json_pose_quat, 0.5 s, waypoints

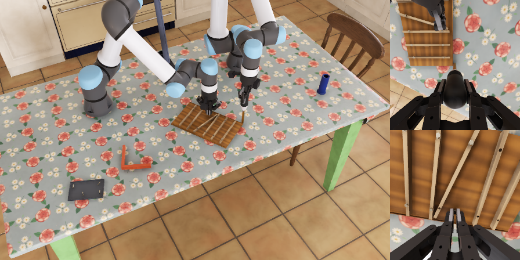R 373 67 803, 0 1 -100, -71 -71 -1, 4. L 488 195 938, -4 -2 -100, -56 83 0, 35. Camera 1603 -565 2151, -62 28 -73, 42 91 -1
{"right": {"position": [0.373, 0.067, 0.803], "rotation": [0.004, -0.924, 0.383, 0.001], "gripper": 0.004}, "left": {"position": [0.488, 0.195, 0.938], "rotation": [0.022, 0.290, -0.957, 0.005], "gripper": 0.035}}

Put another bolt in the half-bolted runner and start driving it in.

{"right": {"position": [0.373, 0.067, 0.802], "rotation": [0.004, -0.933, 0.359, 0.001], "gripper": 0.000}, "left": {"position": [0.488, 0.195, 0.939], "gripper": 0.025}}
